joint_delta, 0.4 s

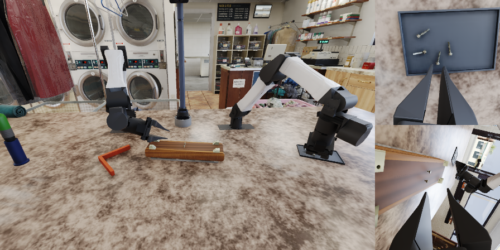R joints 14 11 121 24 24 2, 321 -73 860, -6 93 -37, -42 31 85, 28. L joints -23 37 79 71 105 -62, 373 523 796, -22 19 -96, 64 76 0, 14. Camera 922 -11 1167, -91 4 -41, 5 100 -1

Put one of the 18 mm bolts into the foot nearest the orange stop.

R500500500500500500501 L498505504490502500500
